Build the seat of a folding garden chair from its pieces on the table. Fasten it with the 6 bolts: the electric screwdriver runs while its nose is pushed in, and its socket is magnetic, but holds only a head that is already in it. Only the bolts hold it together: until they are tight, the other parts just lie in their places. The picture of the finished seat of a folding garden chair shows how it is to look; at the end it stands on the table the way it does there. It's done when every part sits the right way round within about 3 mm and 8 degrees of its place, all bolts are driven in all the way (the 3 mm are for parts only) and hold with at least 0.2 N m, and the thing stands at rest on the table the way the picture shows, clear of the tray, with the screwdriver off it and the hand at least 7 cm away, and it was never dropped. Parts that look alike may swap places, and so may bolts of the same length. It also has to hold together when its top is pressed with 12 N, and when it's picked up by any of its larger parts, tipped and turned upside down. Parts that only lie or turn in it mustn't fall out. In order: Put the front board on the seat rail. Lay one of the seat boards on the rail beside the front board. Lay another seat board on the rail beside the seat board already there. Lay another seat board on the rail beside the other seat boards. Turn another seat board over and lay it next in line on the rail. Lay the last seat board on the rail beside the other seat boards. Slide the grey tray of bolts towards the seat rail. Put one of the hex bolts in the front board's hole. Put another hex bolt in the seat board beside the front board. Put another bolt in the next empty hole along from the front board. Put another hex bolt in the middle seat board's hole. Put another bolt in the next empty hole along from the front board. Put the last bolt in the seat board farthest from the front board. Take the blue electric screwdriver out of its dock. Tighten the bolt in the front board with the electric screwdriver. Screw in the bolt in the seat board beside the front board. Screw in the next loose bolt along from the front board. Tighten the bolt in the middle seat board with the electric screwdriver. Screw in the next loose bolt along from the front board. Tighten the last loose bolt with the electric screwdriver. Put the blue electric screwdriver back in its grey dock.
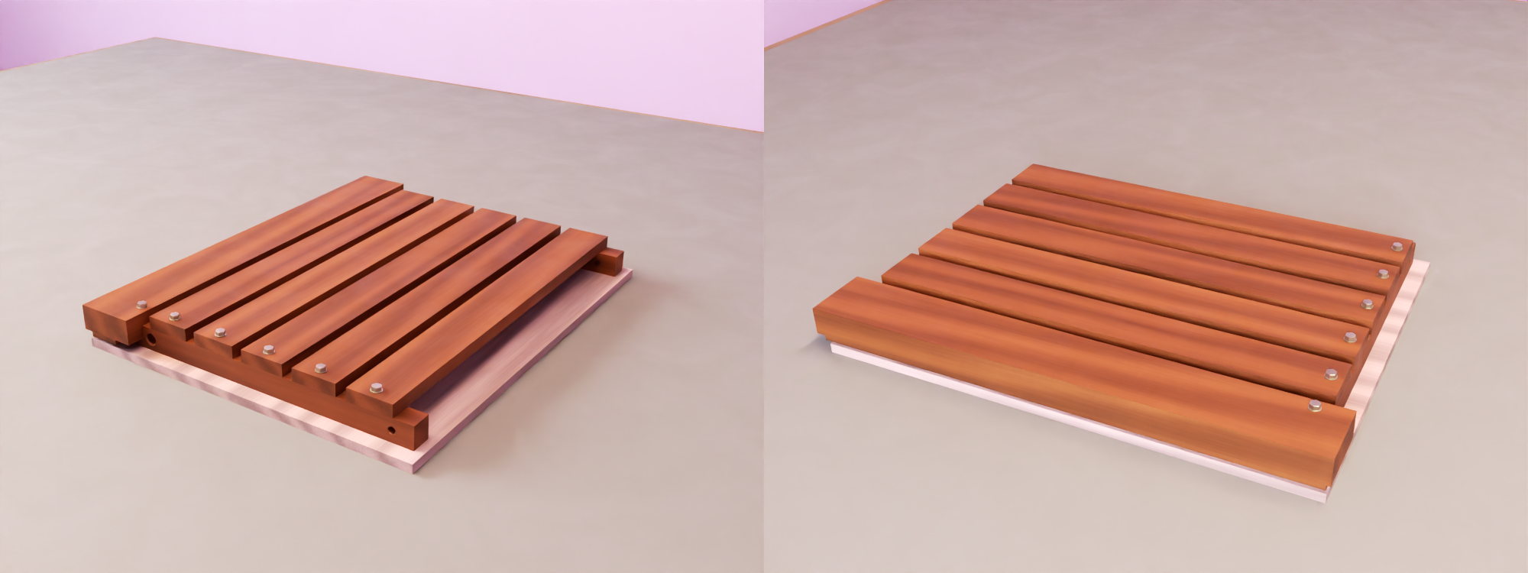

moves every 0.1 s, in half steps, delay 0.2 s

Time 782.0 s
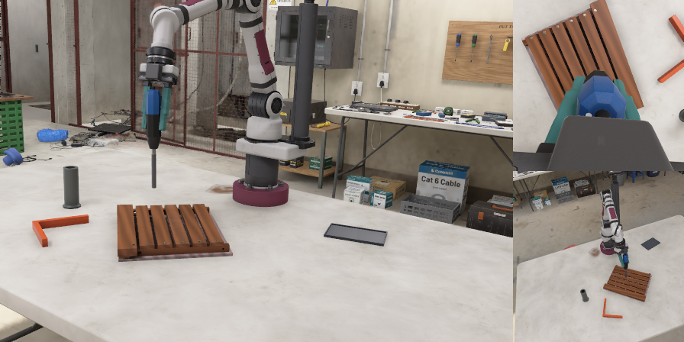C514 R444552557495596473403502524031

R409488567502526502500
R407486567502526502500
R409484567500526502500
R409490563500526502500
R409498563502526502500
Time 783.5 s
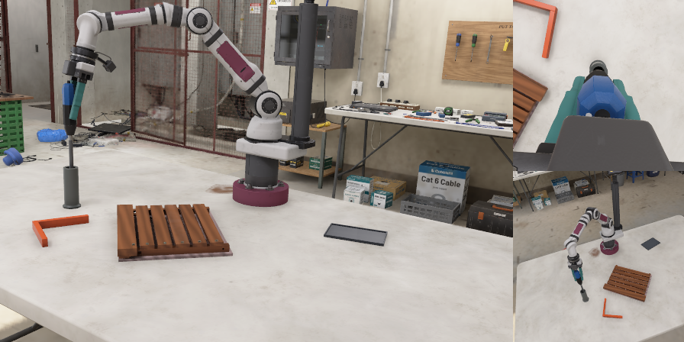C514 R381557599481596482434501576031

R500558500
R502548500
R502536498
R502530500
R502522500
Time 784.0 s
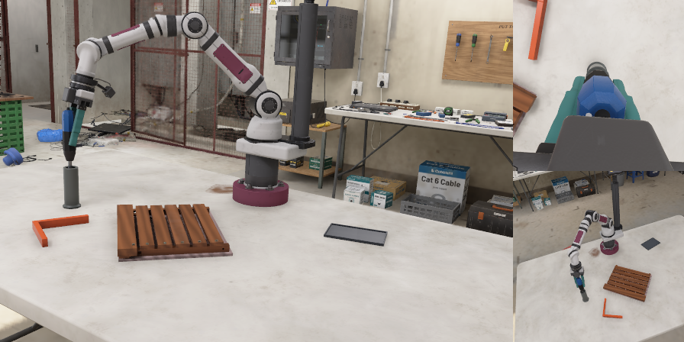C514 R381574599480596482435501576031

R500514500
R500508500
R500504500
hold
hold
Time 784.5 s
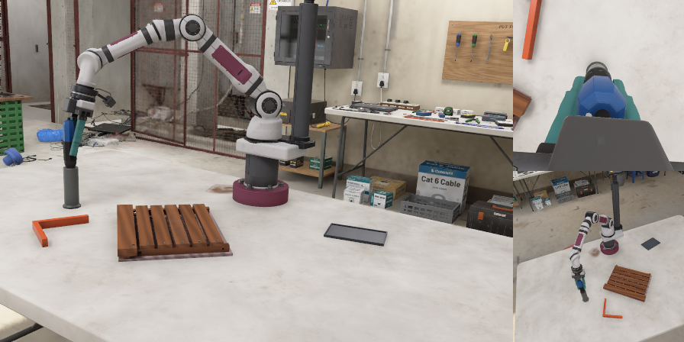C514 R381580599480596482435501576031

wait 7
R500502498500500500521
hold
hold
hold
hold
R502498502
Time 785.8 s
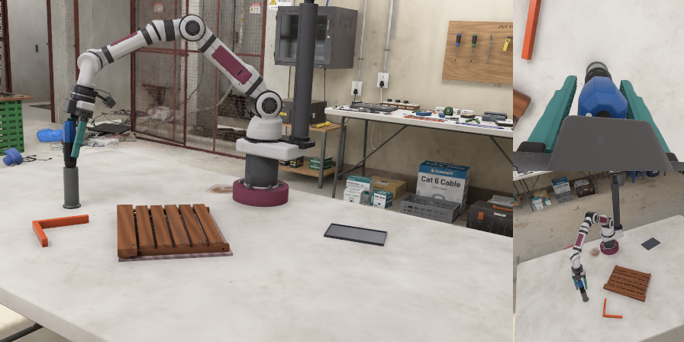C514 R381580599480596482435500576052

R502488500
R498468498
R496446498
R498430500
R498420500
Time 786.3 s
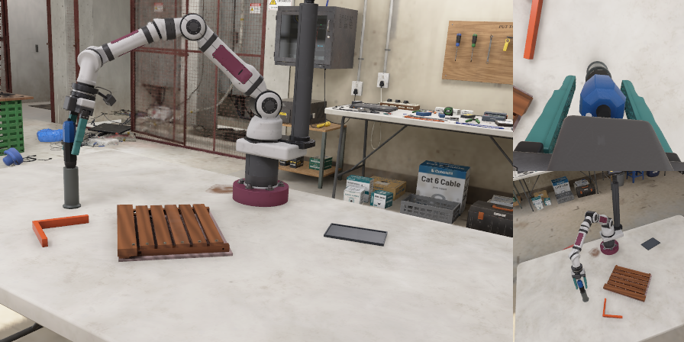C514 R381577599480596482435500576052

R498416500
R500424500
R500442500
R500464500
R500484502
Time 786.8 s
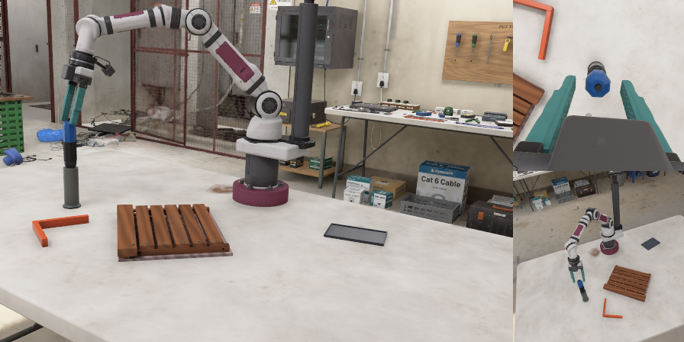C514 R380557599480596482435500576052

R500496500
hold
hold
hold
hold
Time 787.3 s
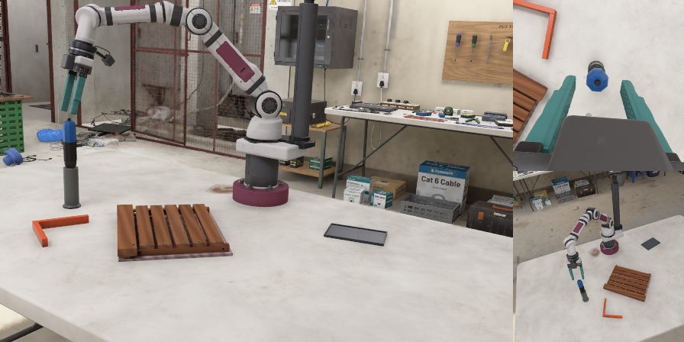C514 R380552599480596482435500576052

hold
hold
hold
hold
hold
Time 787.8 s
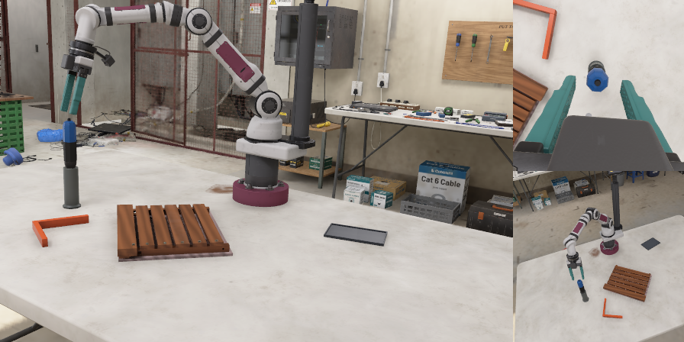C514 R380552599480596482435500576052

done
